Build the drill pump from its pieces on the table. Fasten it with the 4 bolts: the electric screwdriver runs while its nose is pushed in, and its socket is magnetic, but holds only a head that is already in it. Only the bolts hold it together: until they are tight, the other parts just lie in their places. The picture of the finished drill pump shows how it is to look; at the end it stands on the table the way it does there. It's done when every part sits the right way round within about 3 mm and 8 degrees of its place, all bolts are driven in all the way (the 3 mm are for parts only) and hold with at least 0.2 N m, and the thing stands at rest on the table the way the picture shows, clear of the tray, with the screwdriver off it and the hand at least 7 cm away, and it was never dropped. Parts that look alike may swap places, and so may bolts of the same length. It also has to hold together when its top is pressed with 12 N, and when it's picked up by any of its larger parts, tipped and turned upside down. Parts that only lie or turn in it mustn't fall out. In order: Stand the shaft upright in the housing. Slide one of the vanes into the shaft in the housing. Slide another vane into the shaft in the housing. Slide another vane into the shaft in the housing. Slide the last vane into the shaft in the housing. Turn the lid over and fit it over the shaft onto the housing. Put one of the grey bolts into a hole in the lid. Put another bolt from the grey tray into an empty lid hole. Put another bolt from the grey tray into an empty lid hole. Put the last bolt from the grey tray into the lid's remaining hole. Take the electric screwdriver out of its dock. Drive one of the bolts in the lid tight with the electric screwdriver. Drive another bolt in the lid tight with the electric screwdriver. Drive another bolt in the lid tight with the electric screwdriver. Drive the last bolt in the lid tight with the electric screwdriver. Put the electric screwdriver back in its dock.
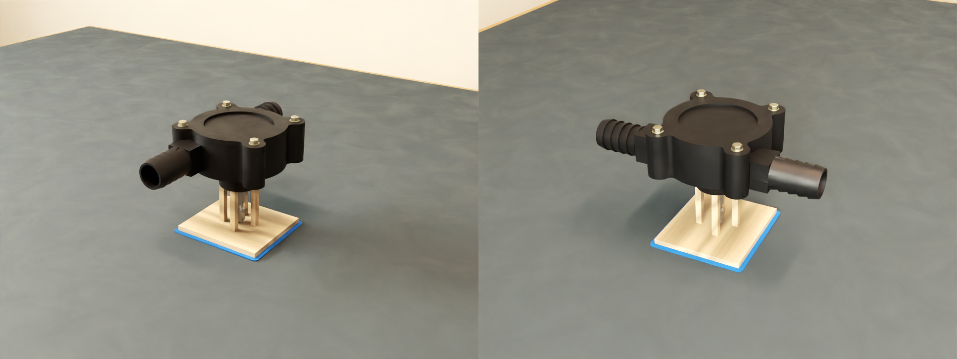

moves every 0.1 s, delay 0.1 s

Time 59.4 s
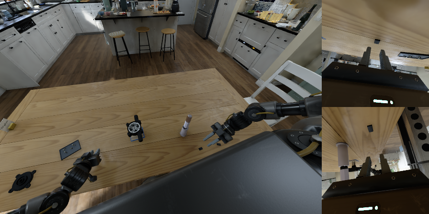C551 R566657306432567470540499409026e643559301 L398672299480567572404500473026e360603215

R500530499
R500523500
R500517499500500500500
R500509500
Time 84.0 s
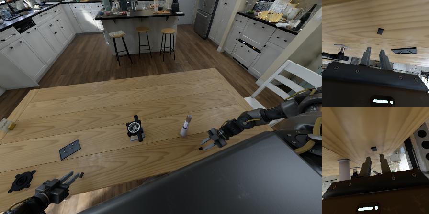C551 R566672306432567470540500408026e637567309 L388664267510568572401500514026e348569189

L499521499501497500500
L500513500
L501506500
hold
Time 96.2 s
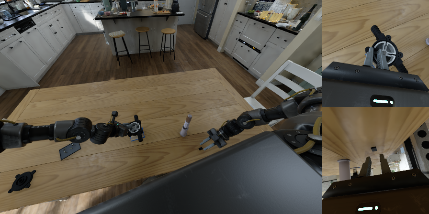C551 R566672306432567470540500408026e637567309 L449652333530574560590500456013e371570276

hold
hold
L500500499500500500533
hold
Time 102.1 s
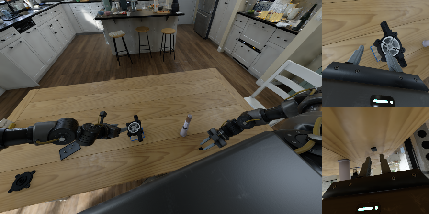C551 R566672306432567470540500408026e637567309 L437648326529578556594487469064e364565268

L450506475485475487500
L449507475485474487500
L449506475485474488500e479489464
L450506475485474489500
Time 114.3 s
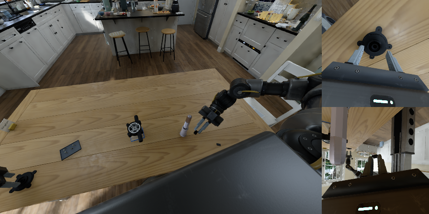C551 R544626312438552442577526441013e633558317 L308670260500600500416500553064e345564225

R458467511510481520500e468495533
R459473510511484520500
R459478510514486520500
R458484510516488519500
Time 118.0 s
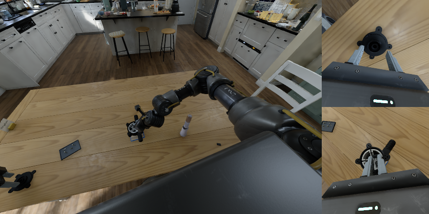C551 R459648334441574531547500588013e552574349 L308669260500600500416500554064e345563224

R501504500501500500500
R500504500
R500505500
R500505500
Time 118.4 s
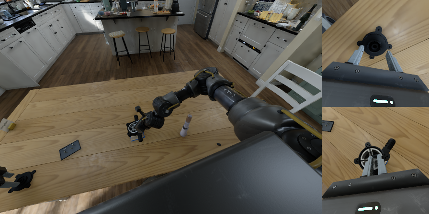C551 R459649334441574532547500588013e552576348 L308669260500600500416500554064e345563224

R501505500
R501504500
R502503501
R502501502
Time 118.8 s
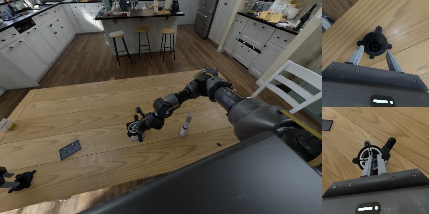C551 R459651334441574532547499588013e553577348 L308669260500600500416500554064e345563224

R502500504
R502500504
R502500505
R503500504
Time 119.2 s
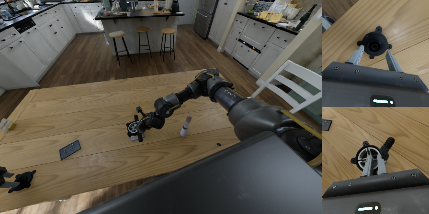C551 R460652335441574532547500588013e554577348 L308669260500600500416500554064e345563224

R503500504
R502500503
R501500502
hold
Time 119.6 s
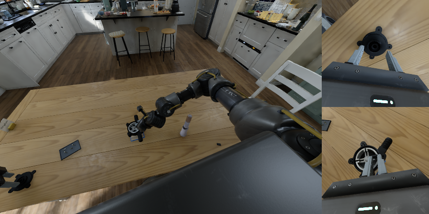C551 R461652337441574532547499588013e555577348 L308669260500600500416500554064e345563224

hold
hold
R500500500500501500533
hold
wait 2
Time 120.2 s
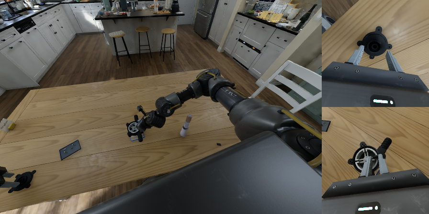C551 R461652337441574532548500588026e555577348 L308669260500600500416500554064e345563224

hold
hold
hold
R500500501
R499500503
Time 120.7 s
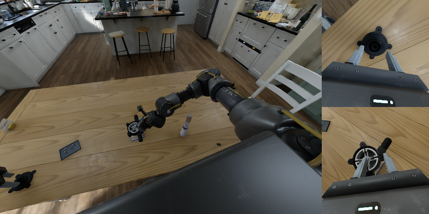C551 R461652337441574532548499588046e555577348 L308669260500600500416500554064e345563224

R498499505
R498499505
R498499505
R498499505e498495501
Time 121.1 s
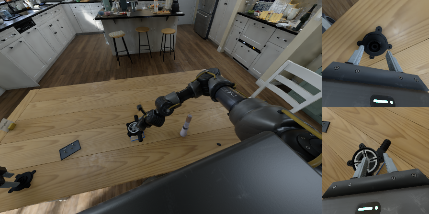C551 R460652338441574532548499588046e555577348 L308669260500600500416500554064e345563224

R498499505
R499499505
R499501503
R500503502
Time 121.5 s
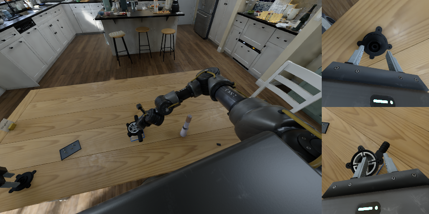C551 R460652340441574532548499588046e554576348 L308670260500600500416500554064e345564225

R500504500
R501504500
R500504500
R500505500
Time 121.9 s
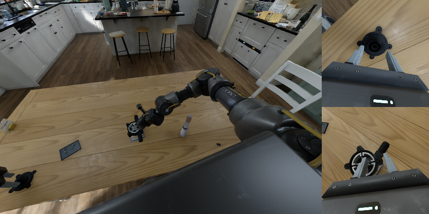C551 R459653341441574532548499588046e554577348 L308670260500600500416500554064e345564225

R501504501
R501500500
hold
hold
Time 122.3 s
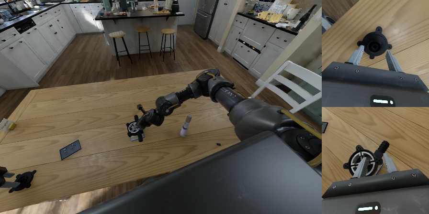C551 R460654341441574532548500588046e555578348 L308670260500600500416500554064e345564225

hold
hold
hold
hold
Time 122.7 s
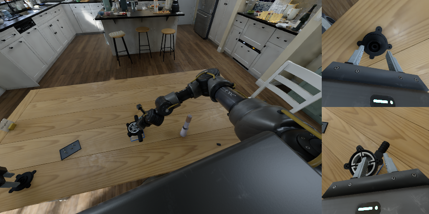C551 R459654341441574533548499588046e555577348 L308669260500600500416500554064e345564225

hold
R500501500
R501501501
R501501501
R501501502
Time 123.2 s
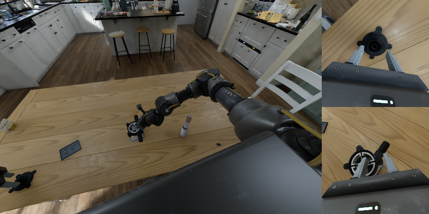C551 R459654341441574532548499588046e555577348 L308670260500600500416500554064e345564225

R501501501
R502501501
R502501501
R502502502
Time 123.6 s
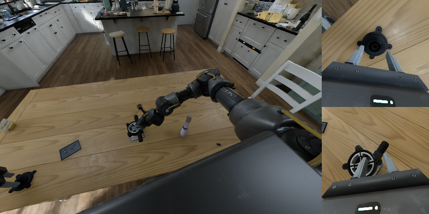C551 R460654342441574532548499588046e555578348 L308670260500600500416500554064e345564225

hold
R501501502499499500500
R501501502
R501501502500500500500
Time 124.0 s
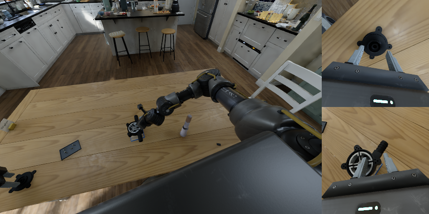C551 R460655342441574532547500588046e556578348 L308670260500600500416500554064e345564225

hold
hold
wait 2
R501498502
R501496502
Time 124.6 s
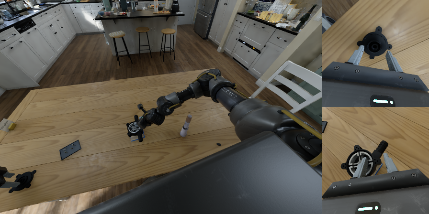C551 R460655342441574531547500588047e556578348 L308670260500600500416500554064e345564225

R501495501
R500495500
R500495499
R499496498
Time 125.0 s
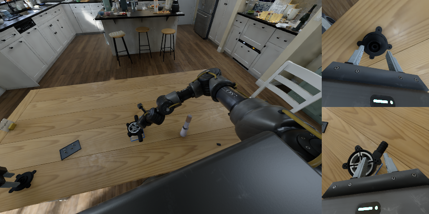C551 R460654342441574531547500588046e556577348 L308670260501600500416500554064e345564225

hold
R499501499
R500502500
R500503500
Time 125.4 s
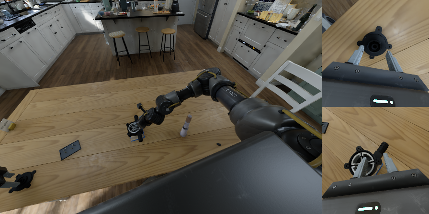C551 R460653341441574532547500588046e555576348 L308670260500600500416500554064e345564225

R500503500
R500503499
R501503500
R502503501500500499500
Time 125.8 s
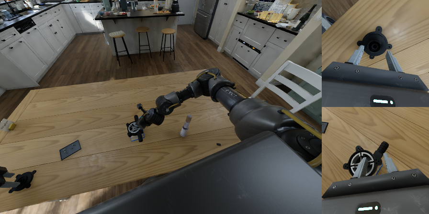C551 R460654341441574532547500588046e555577348 L308669260500600500416500554064e345564225

R500500500500500500500
R500501499
hold
R501501500500500499500
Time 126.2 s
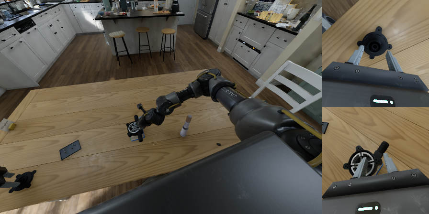C551 R460654341440574532547500588046e556577348 L308670260500600500416500554064e345564225

hold
hold
R500502500
hold
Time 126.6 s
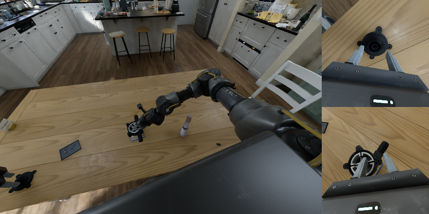C551 R460654342441574532547500588046e556577348 L308670260500600500416500554064e345564225

hold
R501502500
R502501501
R502501502500500499500
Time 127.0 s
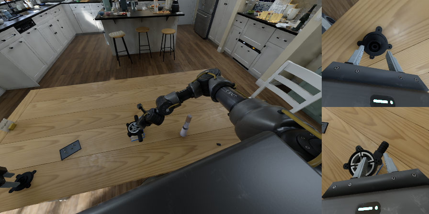C551 R460654342441574532547500588046e556577348 L308669260500600500416500554064e345564225

hold
R501502502
R502501502501500499500
R502501502
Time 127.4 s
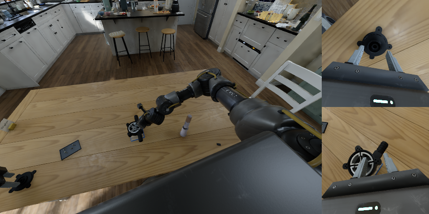C551 R460654342441574532547500588046e556577348 L308670260500600500416500554064e345564225

hold
hold
hold
Re509517495
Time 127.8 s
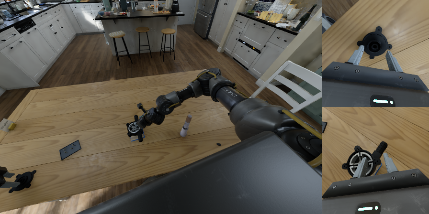C551 R460654342441574532547499588046e556577348 L308670260500600500416500554064e345564225

hold
R501499501
R500500500500500500500
hold
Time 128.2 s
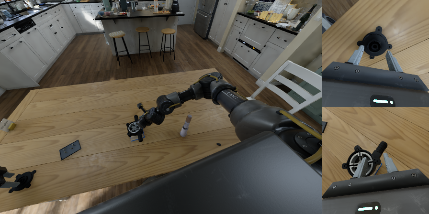C551 R460653342442575532547499588046e558581347 L308669260500600500416500554064e345564225

hold
R500500500
hold
hold
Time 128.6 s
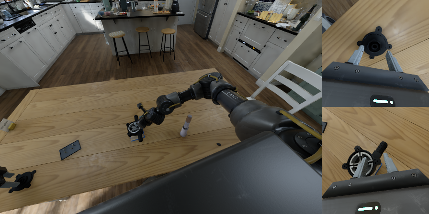C551 R460653342441575532547500588046e558581347 L308669260500600500416500554064e345564225

hold
hold
R500501500
R500501501
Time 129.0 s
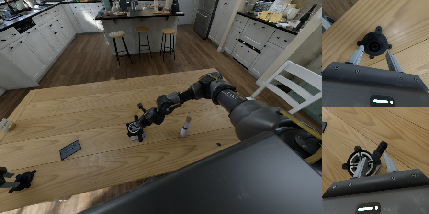C551 R460653342441575532547500588046e558581347 L308669260500600500416500554064e345564225

hold
hold
hold
hold
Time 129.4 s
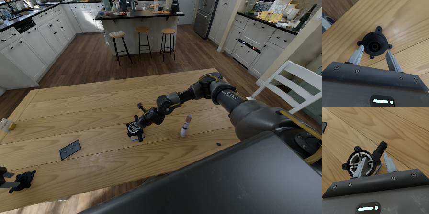C551 R460654342441574532547500588046e558581347 L308669260500600500416500554064e345564225

hold
Re504506498
R500499500
R500497500
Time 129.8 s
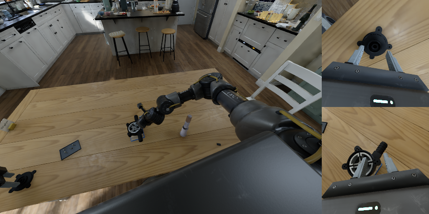C551 R460654342441574532547500588046e559582347 L308669260500600500416500554064e345564225

R499496500
R499497498
R499499496500499501500
R498500496
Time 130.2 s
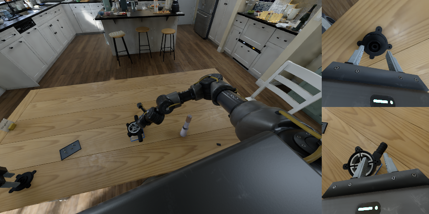C551 R460653342441575532547500588046e559582347 L308670260500600500416500554064e345564225

hold
R500501499
R500503500
R500503500
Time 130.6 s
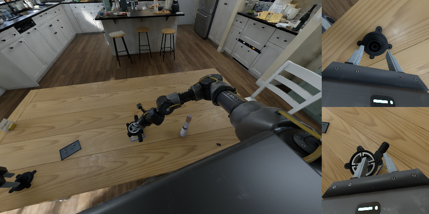C551 R460653341441574531547500588046e559583346 L308670260500600500416500554064e345564225

R500503500
R501503500
hold
R500500500
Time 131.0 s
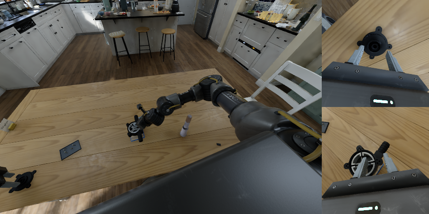C551 R459654341440574531547500588046e559584346 L308670260500600500416500554064e345564225

hold
hold
hold
hold
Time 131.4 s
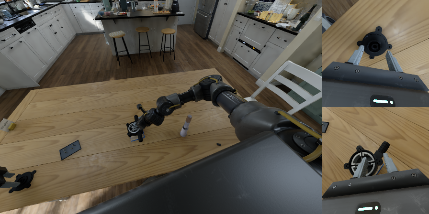C551 R459654341440574531547500588046e559583346 L308670260500600500416500554064e345564225

hold
hold
hold
hold
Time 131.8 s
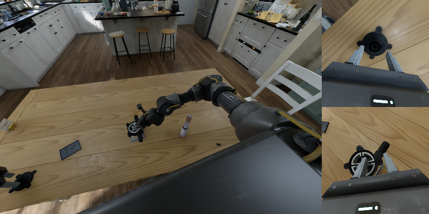C551 R459654341440574531547500588046e559583346 L308670260500600500416500554064e345564225

R500499500
R501498500
R502493499
R504488497
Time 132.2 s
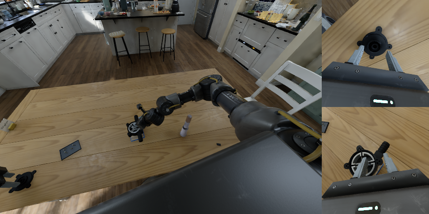C551 R459653341441574531547500588046e559583346 L308670260500600500416500554064e345564225

R507484489
R510484482
R507489485
hold
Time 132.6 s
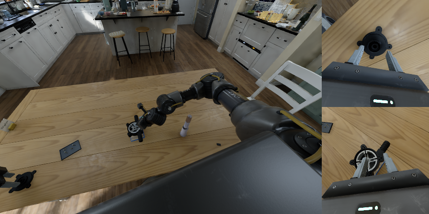C551 R462648337440574531547500588046e560580347 L308670260500600500416500554064e345564225

hold
hold
hold
hold
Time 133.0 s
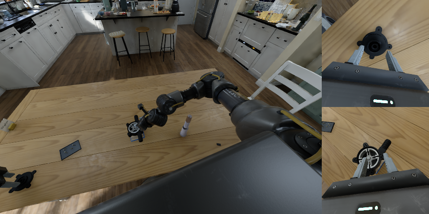C551 R463647335441574531547500588046e559580347 L308670260500600500416500554064e345564225

hold
hold
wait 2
R500501501
R499503502
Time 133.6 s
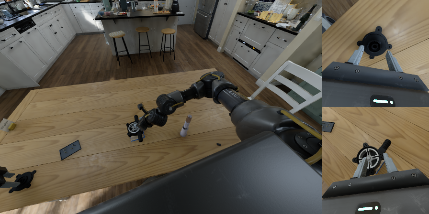C551 R463647335441574531547500588046e559580347 L308670260500600500416500554064e345564225

R499504503
R498503504
R498503504
R498504504
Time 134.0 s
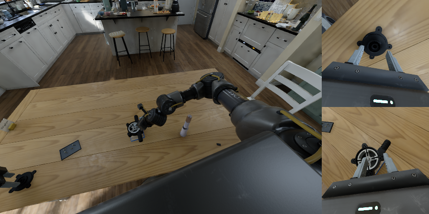C551 R462648337441574531547500588046e559580347 L308670260500600500416500554064e345564225

R498504504
R498504504
R498504504
R498504503
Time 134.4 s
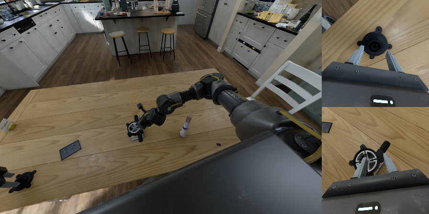C551 R461650339441574531547500588046e559582347 L308670260500600500416500554064e345564225

R498503503
R498503503
R498504504
R498504504
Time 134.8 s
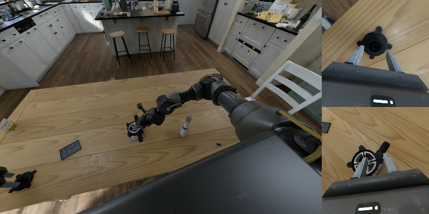C551 R460651340441574531547500588046e559583346 L308670260500600500416500554064e345564225

R499504502
R499504501
R500504500
R500504500
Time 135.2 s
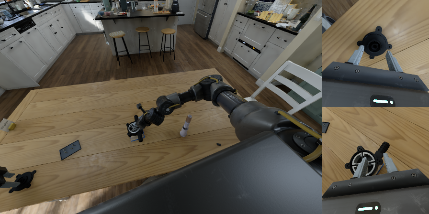C551 R459653341441574531547500588046e559583346 L308670260500600500416500554064e345564225

R501504500
R500504500
R501504501
R500500500
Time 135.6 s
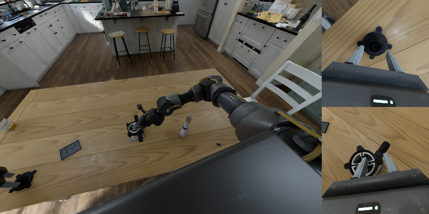C551 R459654341440574531547500588046e559584346 L308670260500600501416500554064e345564225

hold
hold
hold
R501500500
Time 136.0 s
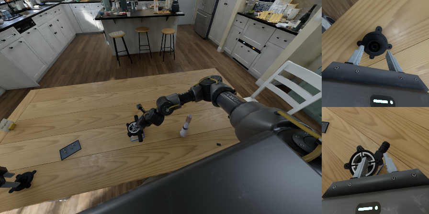C551 R459654341440574531547500588046e559584346 L308670260500600500416500554064e345564225

hold
hold
hold
R500501500
